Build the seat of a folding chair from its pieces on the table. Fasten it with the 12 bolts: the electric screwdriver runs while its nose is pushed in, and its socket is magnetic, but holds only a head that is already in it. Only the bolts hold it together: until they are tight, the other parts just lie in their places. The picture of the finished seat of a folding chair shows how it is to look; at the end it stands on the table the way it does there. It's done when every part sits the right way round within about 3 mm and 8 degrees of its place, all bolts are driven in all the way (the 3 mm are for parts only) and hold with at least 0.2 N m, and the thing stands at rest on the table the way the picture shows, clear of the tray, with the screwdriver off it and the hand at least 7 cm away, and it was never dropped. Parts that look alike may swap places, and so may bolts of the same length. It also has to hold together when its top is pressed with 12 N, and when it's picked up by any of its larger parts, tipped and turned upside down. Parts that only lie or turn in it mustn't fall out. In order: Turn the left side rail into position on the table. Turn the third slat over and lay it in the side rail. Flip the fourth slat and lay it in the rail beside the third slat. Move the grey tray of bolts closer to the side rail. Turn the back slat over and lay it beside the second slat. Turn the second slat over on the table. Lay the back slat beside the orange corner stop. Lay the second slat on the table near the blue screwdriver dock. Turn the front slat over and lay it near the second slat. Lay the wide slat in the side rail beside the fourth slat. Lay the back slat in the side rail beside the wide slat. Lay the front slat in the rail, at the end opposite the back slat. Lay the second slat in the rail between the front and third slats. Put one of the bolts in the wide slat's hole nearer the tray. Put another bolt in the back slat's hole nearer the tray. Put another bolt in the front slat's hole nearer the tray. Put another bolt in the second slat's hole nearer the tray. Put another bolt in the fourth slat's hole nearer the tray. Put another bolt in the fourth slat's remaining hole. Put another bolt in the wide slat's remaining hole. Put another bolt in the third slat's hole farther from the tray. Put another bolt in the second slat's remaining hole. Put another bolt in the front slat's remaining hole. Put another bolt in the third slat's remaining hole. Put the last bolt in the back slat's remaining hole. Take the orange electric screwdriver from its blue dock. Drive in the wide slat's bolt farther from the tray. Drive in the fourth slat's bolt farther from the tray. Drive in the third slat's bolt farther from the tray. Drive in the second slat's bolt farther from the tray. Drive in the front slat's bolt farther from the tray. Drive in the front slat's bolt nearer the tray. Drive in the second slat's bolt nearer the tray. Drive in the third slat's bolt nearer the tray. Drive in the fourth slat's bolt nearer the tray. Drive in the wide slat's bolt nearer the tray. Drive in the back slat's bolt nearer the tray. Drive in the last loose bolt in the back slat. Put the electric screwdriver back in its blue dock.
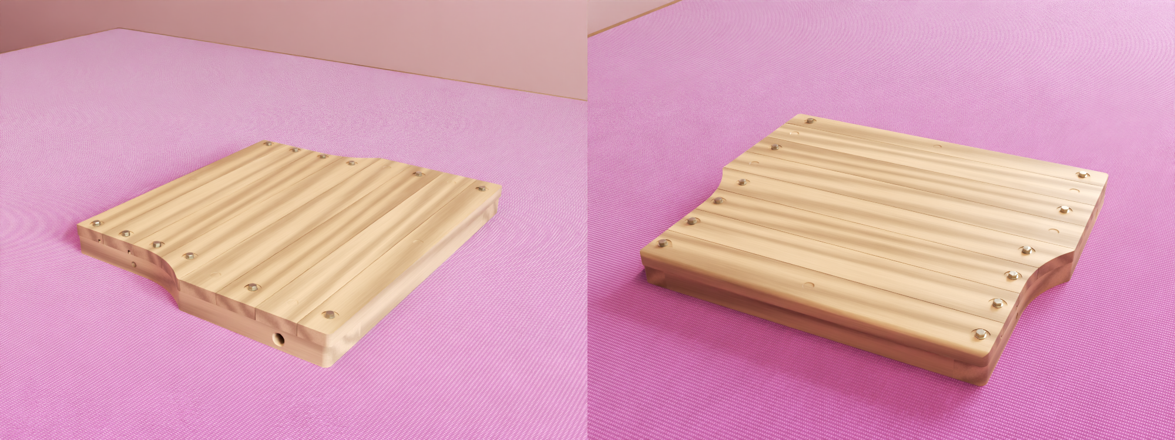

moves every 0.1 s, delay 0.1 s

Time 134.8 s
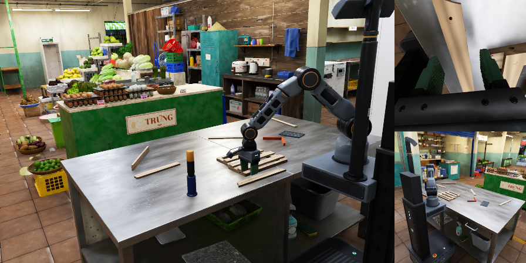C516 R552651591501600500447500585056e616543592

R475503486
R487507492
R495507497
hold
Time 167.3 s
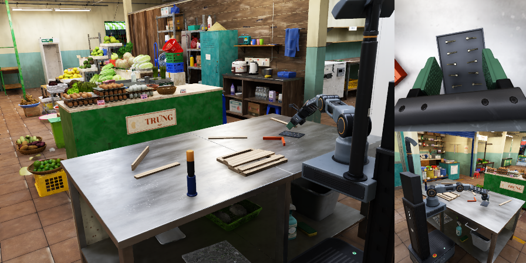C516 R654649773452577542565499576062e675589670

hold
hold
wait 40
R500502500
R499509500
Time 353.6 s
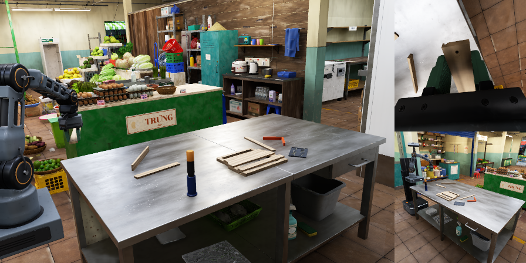C516 R355604594501600499404501471033e343523516

B536500502
B520500501
hold
R500499498
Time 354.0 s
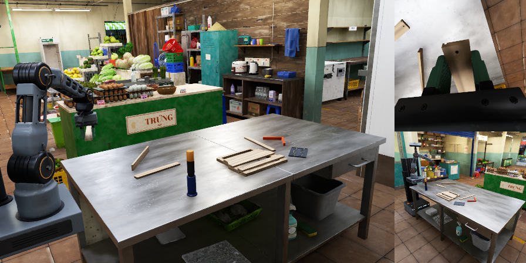C516 R367604603501600499404500471033e355523524

hold
R501500500
hold
hold
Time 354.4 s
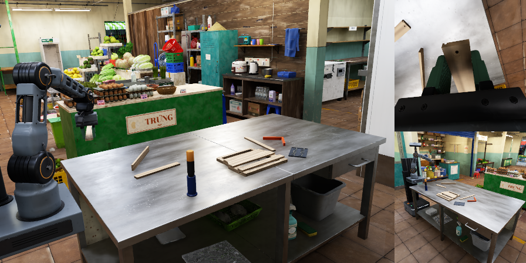C516 R367604602501600499404501471033e356523524

hold
hold
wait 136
R501499500
R504490500500502500500
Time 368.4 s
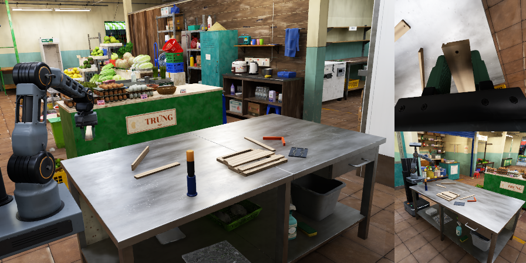C516 R367604602501600499404501471033e355523524

R510483500500506500500
R525494501500514500500
R540512503500522500500
R546524504500526500500
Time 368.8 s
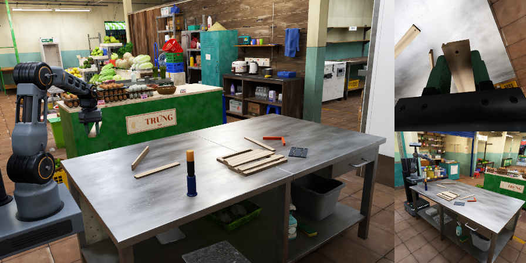C516 R375601603501600499401501486033e357523524

R546527503501526499500
R545529502501525499500
R546529503500525500500
R547528505500526500500
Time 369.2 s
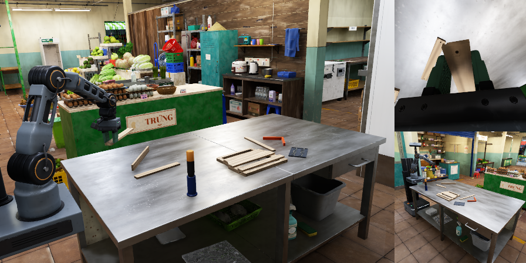C516 R395613604500600499403501524033e364527532

R547528505500526499500
R546528504500526499500
R545529504501525499500
R545529504501525499500
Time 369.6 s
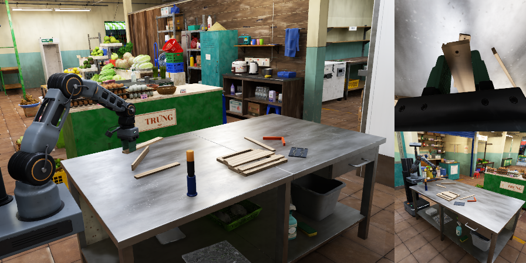C516 R415625607500600498419501559033e375535542

R545528504500526499500
R545527504500526499500
R545527503501526499500
R544527503501526500500
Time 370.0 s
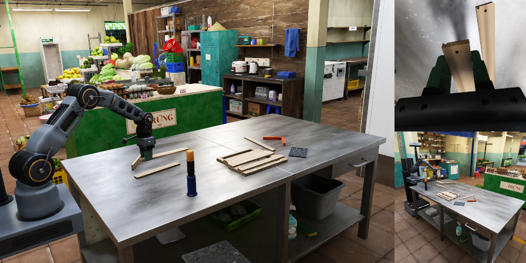C516 R434637609500600498448502585033e387546549

R544528503500526500500
R545528503500525499500
R546528502500525499500
R539529502501521499500
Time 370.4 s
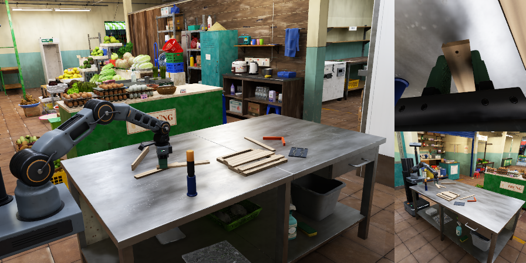C516 R453649610499600498483502599033e399563553

R529531502501516499500
R516525502500508499500
R506519501500503499500
R501510501
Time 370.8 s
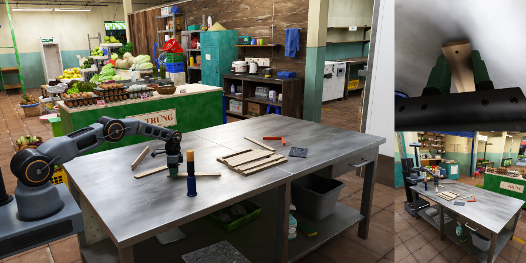C516 R464660611499600498503502600033e407582555

R499503501
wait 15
R500501500500500500515
hold
hold
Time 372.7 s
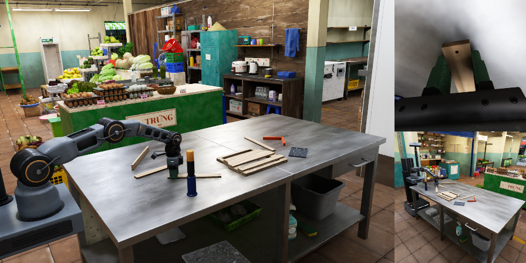C516 R463662611499600499503501600033e407583555

hold
hold
hold
R500499500500500500508
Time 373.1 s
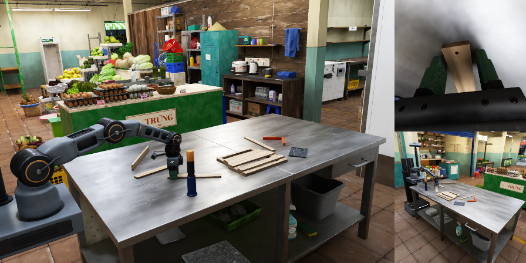C516 R463662611499600499503501600048e407583556

R498490499500499500500
R493479499500497500500
R478476501500490500500
R461482504500483500500
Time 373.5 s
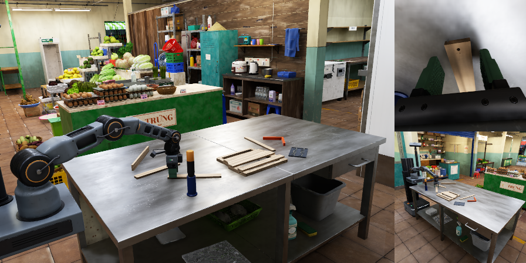C516 R462658611499600499501501600056e406579555

R451488506500478500500
R447492507500477500500
R445495507500477500500
R444496507500477500500
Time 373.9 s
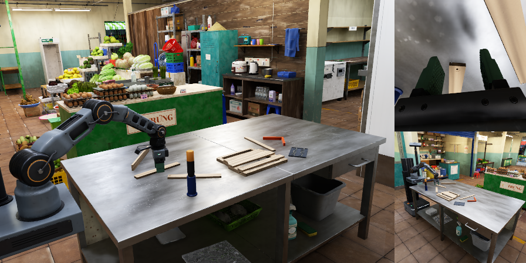C516 R443652613500600499472501596056e396561555

R448497506500478500500
R454499505500480501500
R469503503500486501500
R483508502500493501500
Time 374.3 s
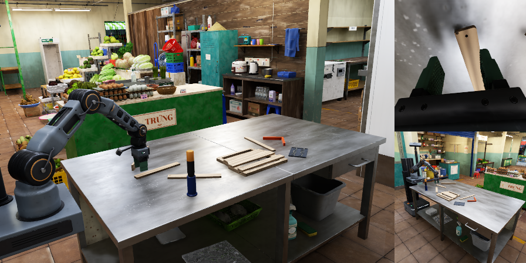C516 R420651615501600499442501582056e385552556

R494507502500497500500
hold
R500500500
hold
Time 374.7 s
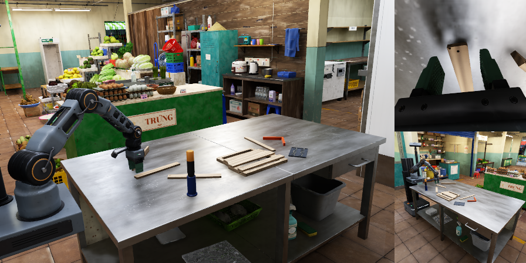C516 R416653616501600499436501577056e383552557

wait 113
R499503499500500500492
R497510495
R494516493
R493519493
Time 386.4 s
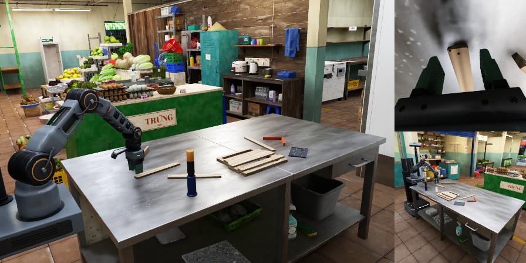C516 R415655615500600499436501577056e383552557

R494518494
R498513496
R500507498
R500503500
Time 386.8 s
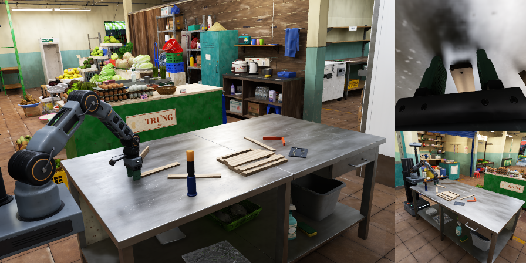C516 R413662612500600499436501577048e383554558

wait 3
R500500500500500500460
R500500500500500500460
R500500500500500500460
hold
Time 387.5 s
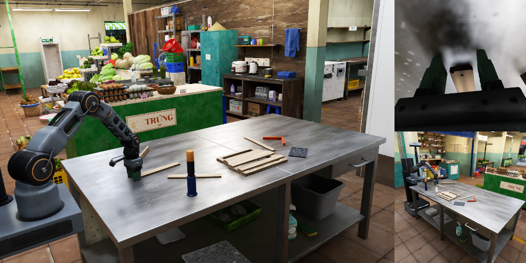C516 R413663612500600499436501577048e383554559

hold
R500500500500500500462
hold
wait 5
R500498499499500501500
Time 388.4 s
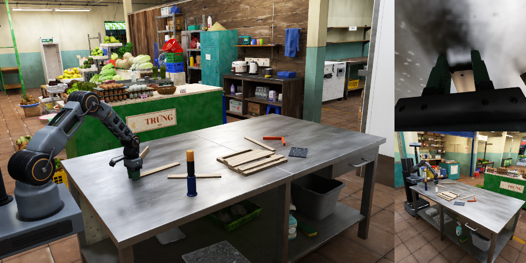C516 R413663612500600499436501577033e383554559

R496489496498500503500
R492477493496499505500
R487464487494498508500
R482457480491497511500
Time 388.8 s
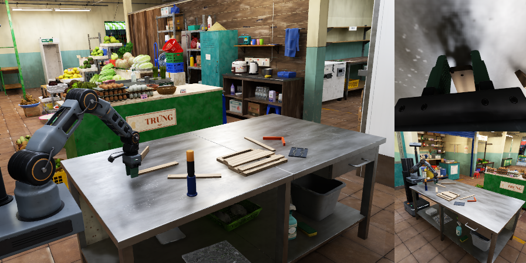C516 R411656610495600495436501577033e383552557

R481453476489495513500
R482453474488494513500
R484454472488493513500
R486456468487492513500
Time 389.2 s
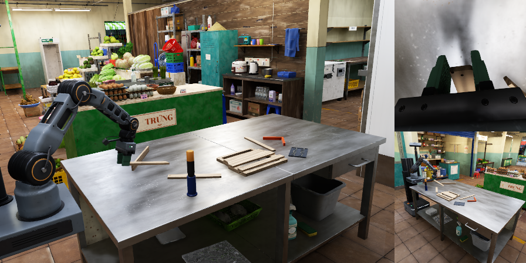C516 R403636599479595478430501572033e379543550

R490457464487489513500
R495457461486487512500
R500459458485486511500
R504462457485485510500
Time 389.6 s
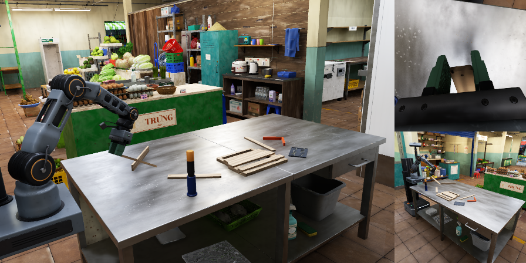C516 R400618583468584456419501559033e377536543

R508464455485483509500
R512465455484482508500
R518467454483481507500
R524469455483480506500
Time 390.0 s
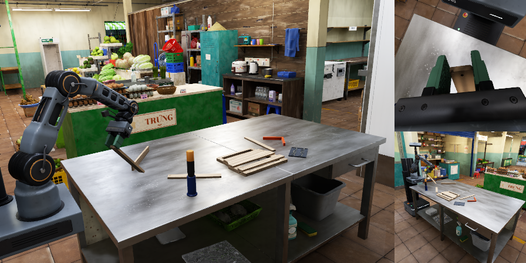C516 R404603564473567431407501537033e376532537

R529472456483478505500
R533475460482477503500
R538479464482477501500
R541484468483477500500
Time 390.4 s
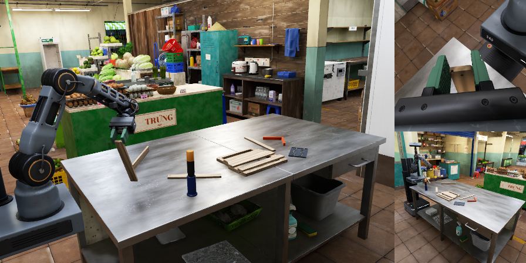C516 R417591547494545411400501507033e375529532

R543487472483476499500
R544490476483476498500
R544494481484476496500
R543497486485476495500
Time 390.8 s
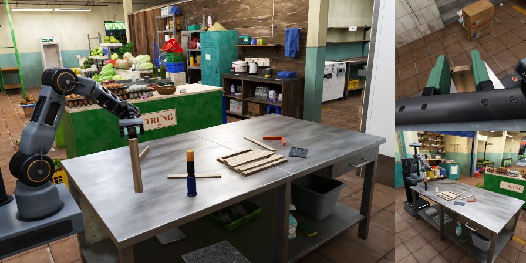C516 R436586535526522406404500473033e376529529

R541500491485476494500
R539503496485476493500
R535509501485477491500
R530514505486478490500
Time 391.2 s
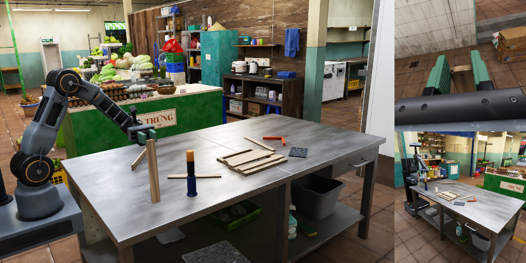C516 R453587533557497418418500443033e380530529

R522519507488482490500
R513521507491487492500
R504517507495493496500
R495511508499497499500
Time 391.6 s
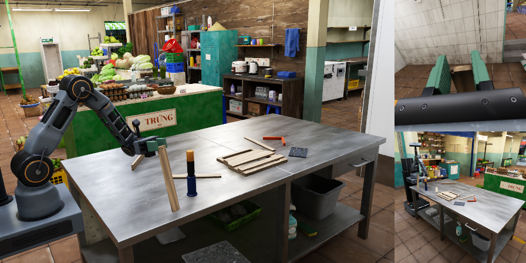C516 R461595536573477435433500425033e388536534

R487507513503499503500
R481508518506500507500
R473512525510500511500
R466516531514500515500
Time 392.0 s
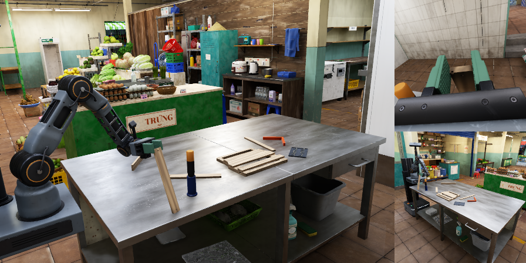C516 R454598542575485435434500425033e386537537

R463521533517500518500
R463525533518500520500
R466529531519500521500
R469532529520500522500
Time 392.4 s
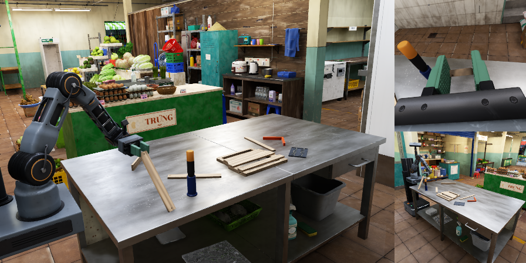C516 R438608556574520436435500424034e375533539

R473535526520500522500
R476536524520500522500
R480538521520500522500
R482538518520500521500
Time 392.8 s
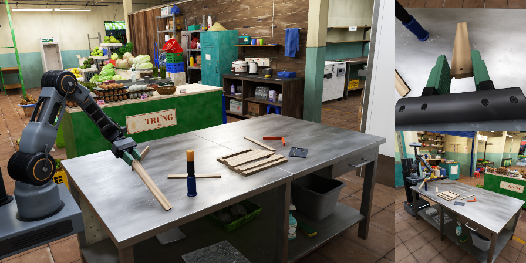C516 R426623566561559447435499424034e371532540

R484540514520500521500
R486541512520500522500
R489541510520500522500
R491541508520500521500
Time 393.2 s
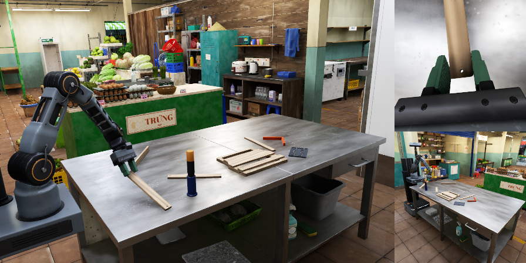C516 R419641572537587468435499424034e373533540

R493538505518501519500
R496532502515501517500
R498524501511500513500
R500516500508500509500
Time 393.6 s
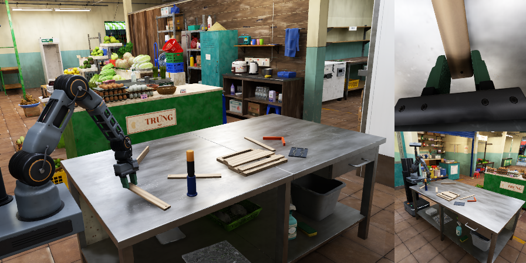C516 R416656574511599489435499424034e381536540

R500511500506500506500
R500510500505500505500
R500508500504500504500
R500506500503500503500
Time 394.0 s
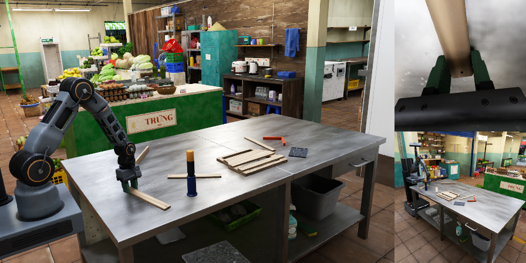C516 R416661574503600497435500424034e385539541

R500504500502500502500
hold
hold
hold
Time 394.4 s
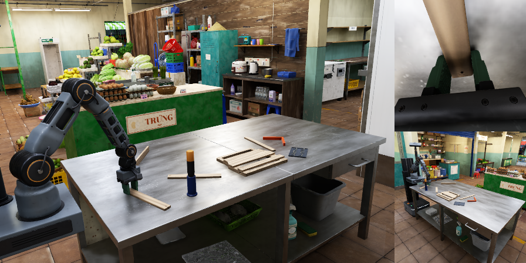C516 R416662574501600499435500424033e387540541

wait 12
R500500500501500501514
R500500500501500501513
hold
hold
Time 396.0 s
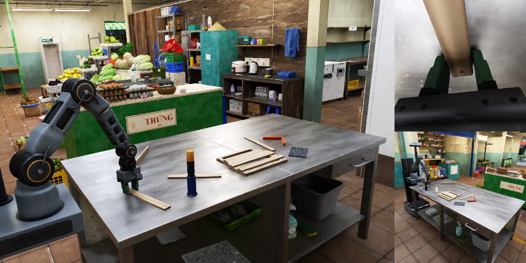C516 R416662574501600499435500424043e387540541

R500499500500500500510
R502490498
R506480495
R517478485
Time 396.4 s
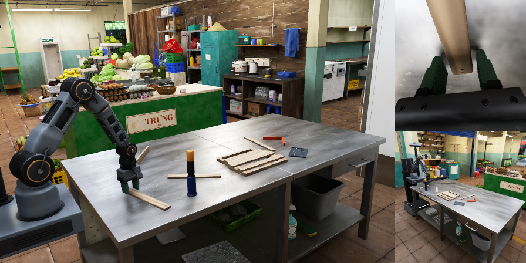C516 R417659574501600499435500424047e386539540

R529483474
R536490467
R538494464
R539496464
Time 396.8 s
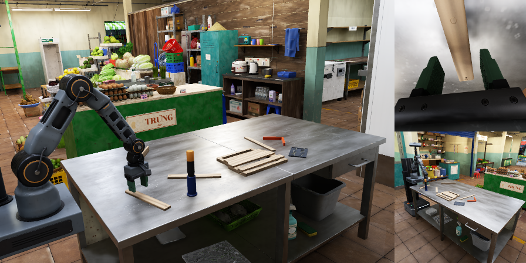C516 R430653563500600500435500424056e388535532

R540497464
R540497464
R540496464
R536496467
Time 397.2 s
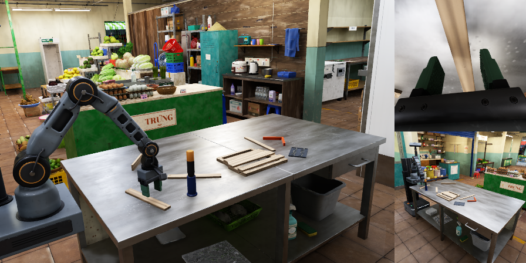C516 R447651547500600500435500424056e396537524

R531498471
R521503480
R511508489
R504507496
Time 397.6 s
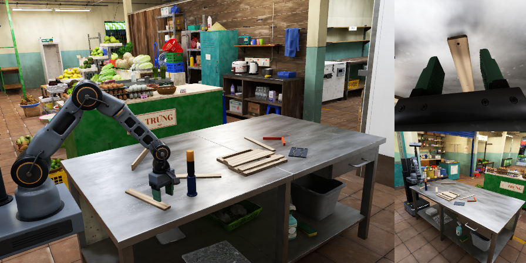C516 R459651537500600500434500424056e402540518

hold
hold
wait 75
R500500500500500500492
R498505503
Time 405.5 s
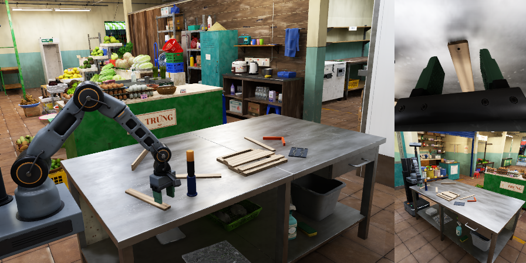C516 R459652536500600499434500424056e404541518

R494512507
R492518509
R492520509
R494518506
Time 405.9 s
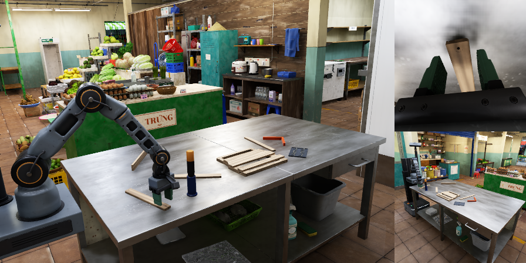C516 R457657539500600499434500424048e405543520

R497512503
R499506501
R500502500
hold
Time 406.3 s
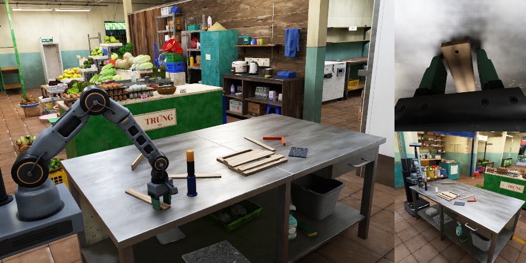C516 R456663540500600499435500424048e407546522

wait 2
R500500500500500500460
R500500500500500500460
R500500500500500500460
hold
R500500500500500500460
